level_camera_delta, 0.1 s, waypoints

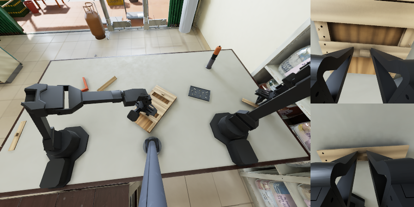R 680 625 353, -1 100 -1, 83 1 -56, 17. L -60 620 290, -3 100 1, 81 3 -59, 34. Head -6 60. Camera 652, 0 87 50, 100 0 0

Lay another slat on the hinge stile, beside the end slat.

R468465522500499498496 L502487500500500500499
